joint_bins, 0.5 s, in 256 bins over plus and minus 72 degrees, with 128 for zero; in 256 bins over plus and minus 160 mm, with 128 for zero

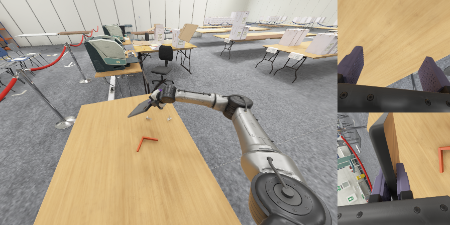R joints 70 73 -68 99 58 -49 -67, 614 -484 1119, 78 -2 -63, -62 -19 -76, 13. L joints -26 61 11 143 61 -100 42, 251 370 945, 0 0 -100, 0 100 0, 94. Torso joints 387. Base. Head -56 42. Camera 207 -69 1544, 42 -62 -67, -83 -56 0

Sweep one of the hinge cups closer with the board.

132 130 130 119 140 102 138 1 128 128 128 128 128 128 128 255 128 128 128 128 128 128
